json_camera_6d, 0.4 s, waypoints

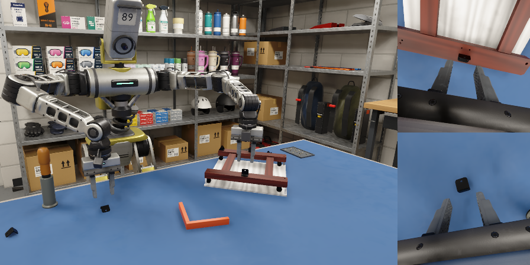R -310 193 971, -1 96 26, -89 11 -44, 43. L 174 97 1110, -2 97 25, 97 8 -24, 37. Base. Camera 507, 1 -96 -26
{"right": {"position": [-0.310, 0.193, 0.971], "rotation": [0.459, 0.237, -0.856, -0.889, 0.114, -0.444], "gripper": 0.043}, "left": {"position": [0.174, 0.097, 1.110], "rotation": [0.252, -0.235, 0.939, 0.968, 0.080, -0.240], "gripper": 0.037}, "base": [0.000, 0.000, 0.000]}

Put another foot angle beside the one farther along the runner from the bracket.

{"right": {"position": [-0.310, 0.198, 0.972], "rotation": [0.459, 0.237, -0.857, -0.889, 0.114, -0.444], "gripper": 0.043}, "left": {"position": [0.174, 0.097, 1.110], "rotation": [0.252, -0.235, 0.939, 0.967, 0.080, -0.240], "gripper": 0.037}, "base": [0.000, 0.000, 0.000]}
